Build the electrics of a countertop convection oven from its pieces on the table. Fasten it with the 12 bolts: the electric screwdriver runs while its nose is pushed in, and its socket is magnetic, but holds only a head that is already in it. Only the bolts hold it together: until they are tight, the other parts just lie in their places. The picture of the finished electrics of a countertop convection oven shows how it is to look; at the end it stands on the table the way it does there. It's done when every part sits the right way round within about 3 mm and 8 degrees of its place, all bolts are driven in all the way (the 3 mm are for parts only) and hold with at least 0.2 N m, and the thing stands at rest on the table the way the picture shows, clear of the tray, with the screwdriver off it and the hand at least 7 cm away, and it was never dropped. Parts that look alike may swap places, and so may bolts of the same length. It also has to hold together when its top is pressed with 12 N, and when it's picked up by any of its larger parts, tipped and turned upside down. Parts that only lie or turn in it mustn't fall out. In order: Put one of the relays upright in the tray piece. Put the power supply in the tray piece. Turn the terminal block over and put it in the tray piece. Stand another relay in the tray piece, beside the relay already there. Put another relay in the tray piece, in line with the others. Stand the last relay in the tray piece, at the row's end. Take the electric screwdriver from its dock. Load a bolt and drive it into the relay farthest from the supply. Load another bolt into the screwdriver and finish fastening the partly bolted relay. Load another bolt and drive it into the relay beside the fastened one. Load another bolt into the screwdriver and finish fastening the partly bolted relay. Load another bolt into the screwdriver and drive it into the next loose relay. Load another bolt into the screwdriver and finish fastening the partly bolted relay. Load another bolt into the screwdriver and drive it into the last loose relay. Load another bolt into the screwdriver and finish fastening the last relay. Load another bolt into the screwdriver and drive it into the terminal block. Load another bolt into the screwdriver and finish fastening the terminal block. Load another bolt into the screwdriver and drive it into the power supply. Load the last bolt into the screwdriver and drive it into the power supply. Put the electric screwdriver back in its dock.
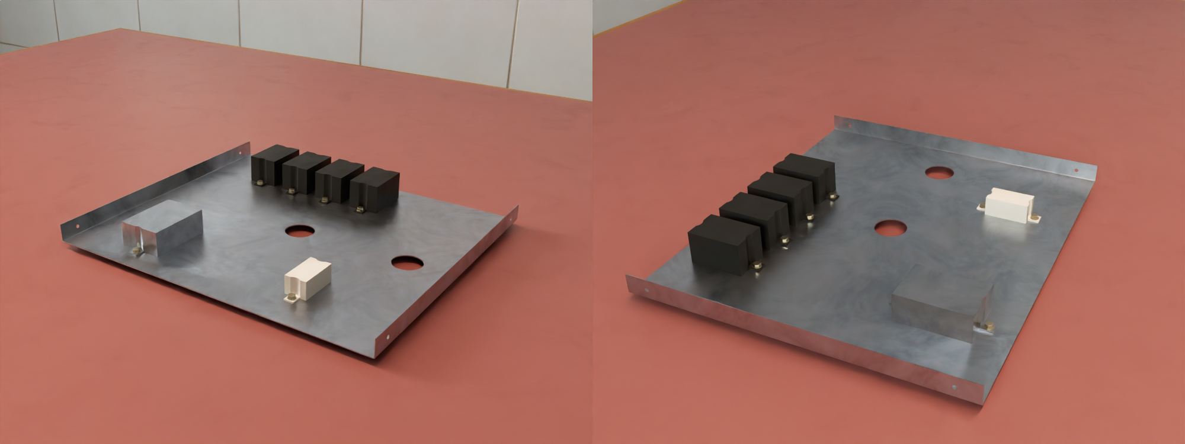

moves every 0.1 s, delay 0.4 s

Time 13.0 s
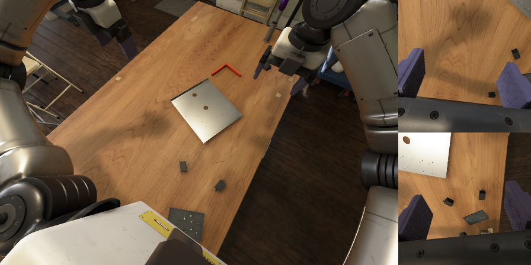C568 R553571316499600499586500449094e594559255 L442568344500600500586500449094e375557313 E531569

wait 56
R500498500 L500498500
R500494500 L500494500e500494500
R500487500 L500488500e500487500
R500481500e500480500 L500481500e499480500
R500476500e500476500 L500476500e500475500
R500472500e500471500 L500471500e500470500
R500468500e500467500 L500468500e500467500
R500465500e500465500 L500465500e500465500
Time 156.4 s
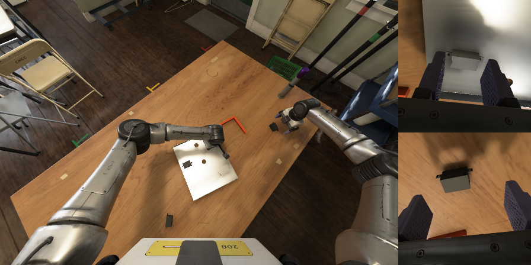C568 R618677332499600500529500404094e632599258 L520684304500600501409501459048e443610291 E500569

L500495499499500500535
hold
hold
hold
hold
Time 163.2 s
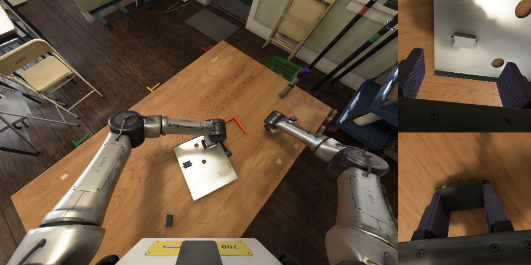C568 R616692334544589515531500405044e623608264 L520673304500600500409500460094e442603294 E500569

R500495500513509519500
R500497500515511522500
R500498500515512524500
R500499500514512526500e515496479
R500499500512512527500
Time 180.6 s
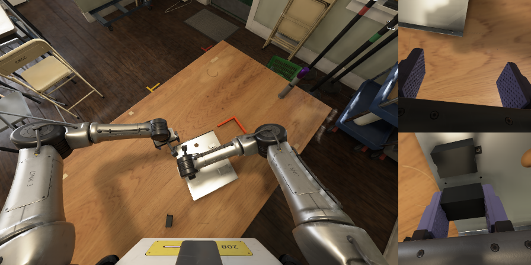C568 R489685268501600498591500541044e565616288 L460673304500600500409500460094e389594280 E500569

hold
hold
R500501500
R500502500
hold
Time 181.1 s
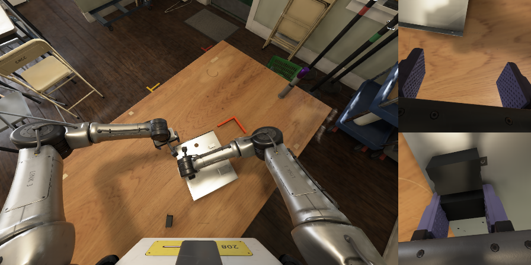C568 R489690268500600498591500541044e564618286 L460673304500600500409500460094e389594280 E500569

R500503499
hold
R501504499
R500505499
hold
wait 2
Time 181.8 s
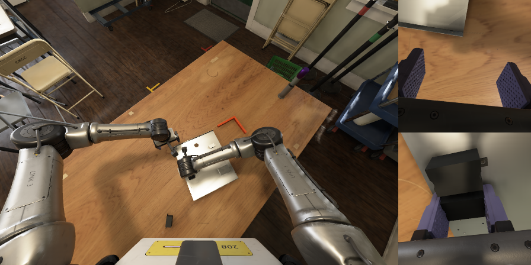C568 R489690268501600499591500541044e564619286 L460673304501600500409500460094e389594280 E500569

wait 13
R500504499
R500502499
R500501499
R500498499
R501497499500500500500
hold
R501500500
hold
R501502499
R500503499
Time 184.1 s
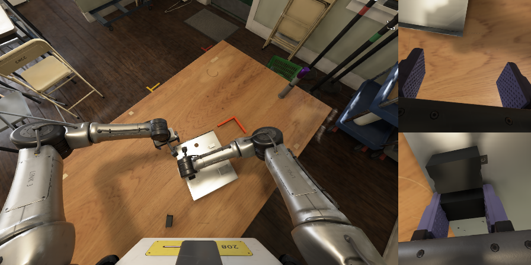C568 R489690268501600499591500541044e564618286 L460673304501600500409500460094e389594280 E500569

R500504499
R500503500
R500502500
hold
hold
hold
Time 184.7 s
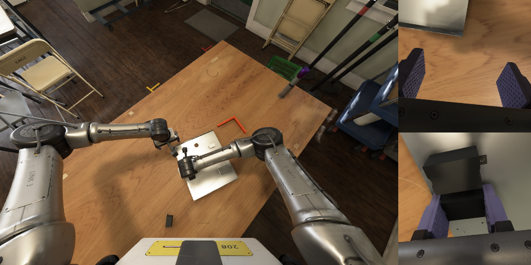C568 R489691268500600499591500541044e564619286 L460673304500600500409500460094e389594280 E500569

hold
hold
hold
R500501499500500500514
R500500499500500500512
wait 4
R500500501
hold
hold
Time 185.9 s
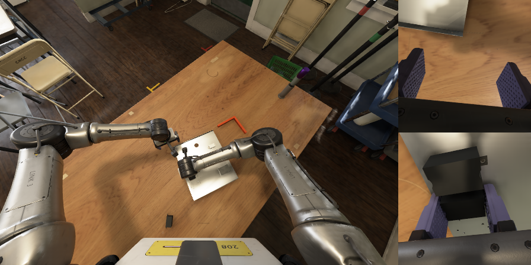C568 R489691268501600499591500541056e564619286 L460673304501600500409500460094e389594280 E500569

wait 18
R500498500 L502500500500498500500
R500495500 L506500499500496500500
R503490500 L512499499500493501500
R508485500 L519499498500489501500
R516482500 L528499497500484500500
R526483500e525486505 L535500495500480500500
